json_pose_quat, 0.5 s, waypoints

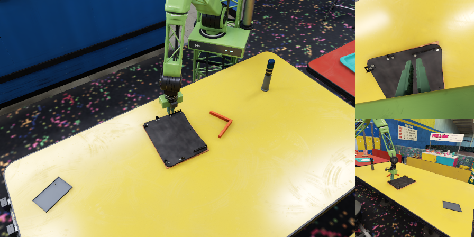R 735 -45 813, -11 -11 -99, -70 71 0, 10. Base. Camera 1762 388 1971, -63 -24 -73, -33 94 -3
{"arm": {"position": [0.735, -0.045, 0.813], "rotation": [0.070, 0.379, -0.922, 0.029], "gripper": 0.010}, "base": [0.000, 0.000, 0.000]}

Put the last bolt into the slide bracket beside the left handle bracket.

{"arm": {"position": [0.735, -0.043, 0.861], "rotation": [0.071, 0.379, -0.922, 0.029]}}
